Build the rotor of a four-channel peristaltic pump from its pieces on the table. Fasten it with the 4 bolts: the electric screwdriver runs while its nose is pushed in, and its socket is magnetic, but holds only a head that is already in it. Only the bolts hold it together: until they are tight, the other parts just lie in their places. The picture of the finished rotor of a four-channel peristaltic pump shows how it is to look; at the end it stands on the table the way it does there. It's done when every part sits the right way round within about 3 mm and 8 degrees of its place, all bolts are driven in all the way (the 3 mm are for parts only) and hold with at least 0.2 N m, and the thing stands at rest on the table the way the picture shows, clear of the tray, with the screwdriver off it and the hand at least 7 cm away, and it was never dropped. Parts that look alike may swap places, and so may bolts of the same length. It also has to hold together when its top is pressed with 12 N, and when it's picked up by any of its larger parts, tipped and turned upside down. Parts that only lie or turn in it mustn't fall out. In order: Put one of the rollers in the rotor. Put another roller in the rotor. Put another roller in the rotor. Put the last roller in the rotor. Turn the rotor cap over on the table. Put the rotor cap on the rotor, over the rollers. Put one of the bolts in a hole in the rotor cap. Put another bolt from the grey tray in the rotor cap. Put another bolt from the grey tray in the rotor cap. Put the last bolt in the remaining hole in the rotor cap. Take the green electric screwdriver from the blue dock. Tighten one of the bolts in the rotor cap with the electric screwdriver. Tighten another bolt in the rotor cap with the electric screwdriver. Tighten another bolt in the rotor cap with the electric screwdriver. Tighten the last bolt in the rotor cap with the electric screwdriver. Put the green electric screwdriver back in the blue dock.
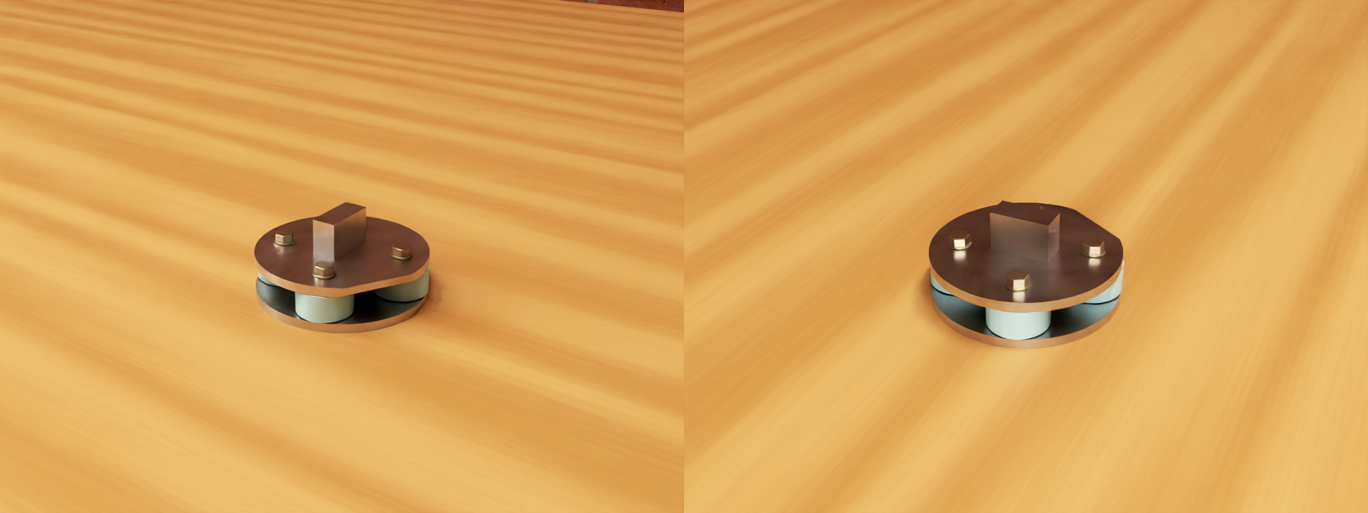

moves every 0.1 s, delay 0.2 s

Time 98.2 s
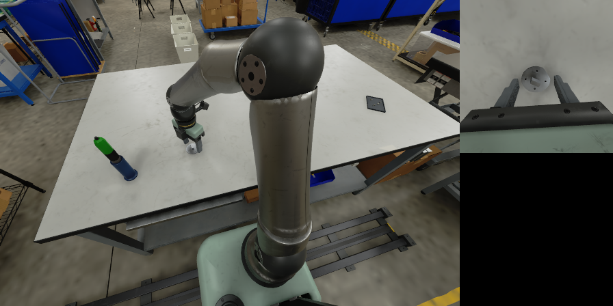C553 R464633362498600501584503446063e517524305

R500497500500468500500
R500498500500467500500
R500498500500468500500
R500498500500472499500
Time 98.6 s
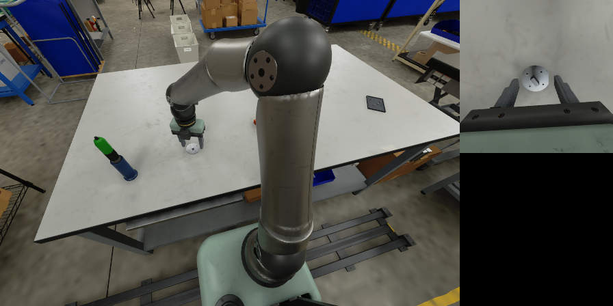C553 R464632362498600500600502493063e520524307

R499499500500477500500
R499500500500486500500
R500500500500495500500
hold
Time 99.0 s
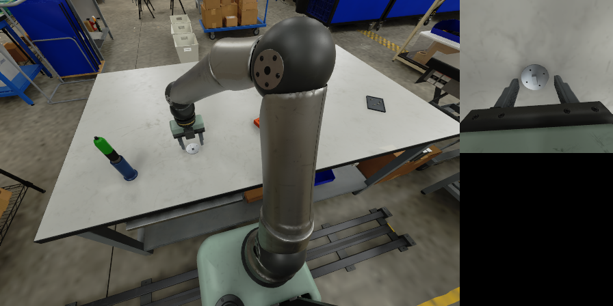C553 R463631361498600500594502535063e522525308

hold
hold
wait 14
R500500500500500500460
R499502499500500500460
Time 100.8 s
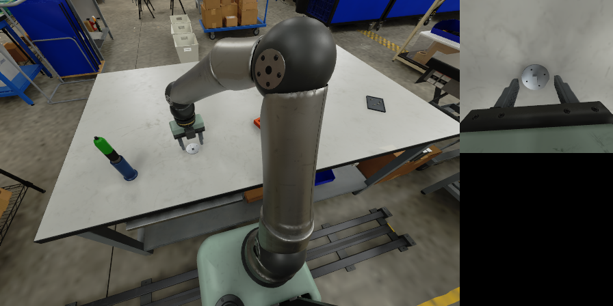C553 R463631361498600500592502539063e522525308

R498506499500500500469
R498508499
R499508499
R500506500
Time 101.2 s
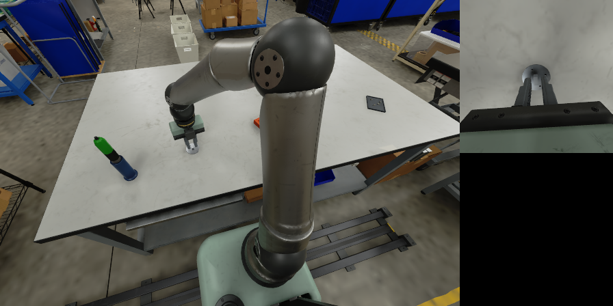C553 R462633361498600500592502539018e522525309

hold
hold
R499499499500500500482
hold
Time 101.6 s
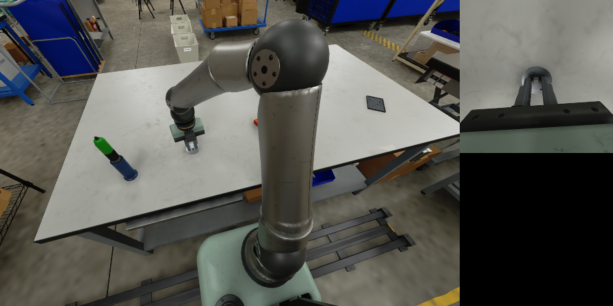C553 R462635361498600500592502539018e521526310

R500500500
hold
hold
hold
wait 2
